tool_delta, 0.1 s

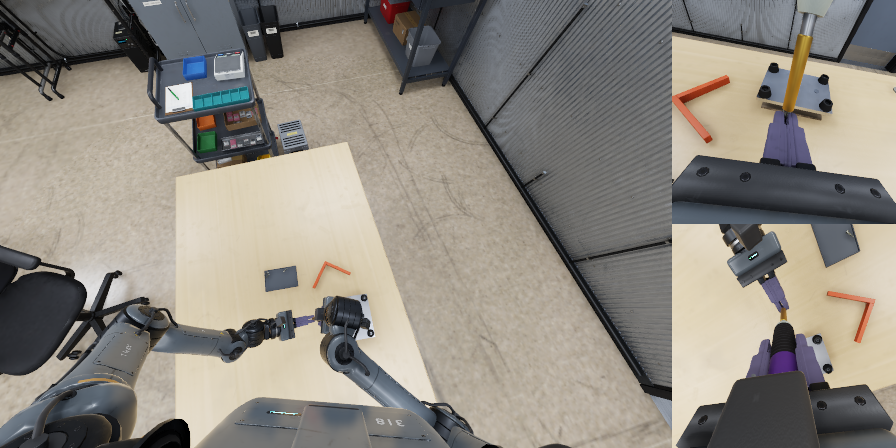R -39 769 -17, -29 96 -6, 6 8 99, 29. L -97 930 -29, 89 42 20, 21 0 -98, 3. Base. Camera 1055, 0 93 36, 100 0 0

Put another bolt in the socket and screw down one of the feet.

R500499508500500500471 L501500500500500500497 B500500500
